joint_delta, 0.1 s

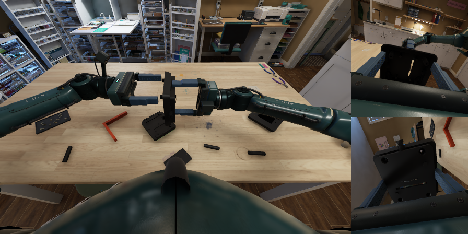R joints 68 50 -84 109 -8 32 -10, 421 -1 1008, 0 100 0, 0 0 -100, 106. L joints 63 58 -69 111 -17 41 -86, 421 59 1052, -1 -100 0, -100 1 0, 103. Torso joints 344. Base. Head 0 48. Camera 108 0 1270, 67 0 -74, 0 -100 0

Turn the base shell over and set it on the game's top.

R499500501500501500499490 L502493497504495489504500 E500500
